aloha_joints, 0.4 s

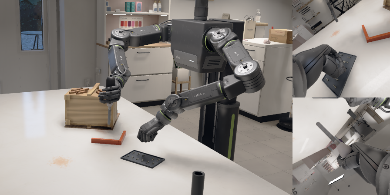R joints 85 3 -114 76 -25 -24 27, 627 178 237, 96 25 -10, -27 94 -23, 0, tips 15 42 100, 19 46 103, 4 33 100, -11 40 103, -22 39 91. L joints 48 69 -83 112 34 -32 64, 460 249 57, -3 -22 -98, -99 13 0, 0, tips 15 -35 90, 16 -45 91, 5 -37 53, -9 -36 47, -19 -35 43. Torso joints 748. Base. Camera 1152 1484 622, -47 -84 -26, -88 48 4
[0.837, 1.207, -1.456, 1.952, 0.593, -0.567, 1.119, 0.00, 0.015, -0.035, 0.090, 0.016, -0.045, 0.091, 0.005, -0.037, 0.053, -0.009, -0.036, 0.047, -0.019, -0.035, 0.043, 1.491, 0.054, -1.988, 1.318, -0.444, -0.416, 0.468, 0.00, 0.015, 0.042, 0.100, 0.019, 0.046, 0.103, 0.004, 0.033, 0.100, -0.011, 0.040, 0.103, -0.022, 0.039, 0.091, 0.748, 0.000, 0.000, 0.000]

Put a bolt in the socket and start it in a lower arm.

[0.872, 1.209, -1.419, 2.074, 0.609, -0.699, 1.164, 0.00, 0.018, -0.051, 0.078, 0.019, -0.030, 0.080, 0.005, -0.037, 0.053, -0.009, -0.037, 0.047, -0.018, -0.035, 0.043, 1.496, 0.054, -1.991, 1.320, -0.435, -0.414, 0.468, 0.00, 0.021, 0.055, 0.094, 0.016, 0.028, 0.094, 0.004, 0.033, 0.100, -0.011, 0.040, 0.103, -0.021, 0.037, 0.089, 0.748, 0.000, 0.000, 0.000]
